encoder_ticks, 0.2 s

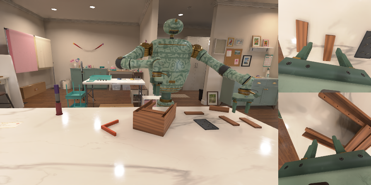R joints 62 47 -72 116 104 -114 2, 399 -201 187, 1 0 -100, 98 17 1, 48. L joints 53 35 -48 62 87 -103 42, 543 349 98, 0 -1 -100, -9 -100 1, 76. Torso joints 390. Base. Camera 1358 -428 417, -97 11 -23, 10 99 2
2752,2581,1226,3366,3235,754,2075,48,2647,2449,1497,2752,3037,872,2530,76,390,0,0,2048

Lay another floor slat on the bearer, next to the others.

2753,2582,1226,3368,3238,754,2076,48,2646,2450,1497,2755,3036,873,2532,76,390,0,0,2048
